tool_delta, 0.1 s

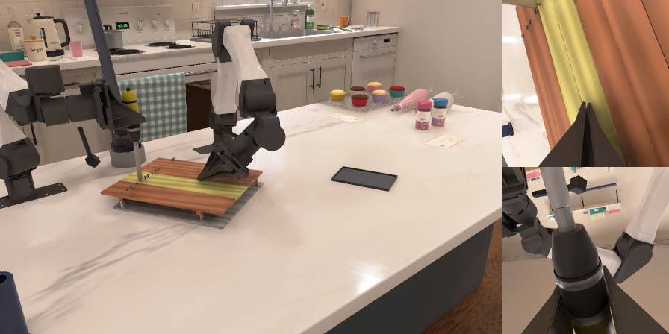R -265 253 953, 89 -2 46, -46 -1 89, 32. L -128 395 936, -73 62 -30, 57 79 24, 2. Camera 1209, -1 37 93, 100 3 0

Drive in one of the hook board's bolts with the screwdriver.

R500500500500500500490
